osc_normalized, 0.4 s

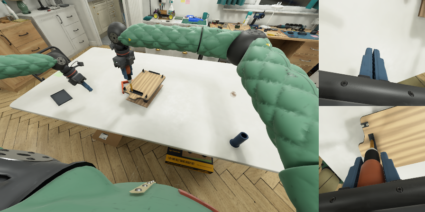R 638 333 219, 2 1 -100, 97 -24 2, 34. L 581 602 102, 12 -35 -93, -33 -90 30, 2. Camera 137 28 605, 63 15 -76, 24 -97 0

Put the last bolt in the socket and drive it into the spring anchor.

[0.000, 0.000, 0.000, 0.000, 0.000, 0.000, 1.00, 0.086, -0.321, 0.094, -0.242, 0.259, 0.694, 1.00]
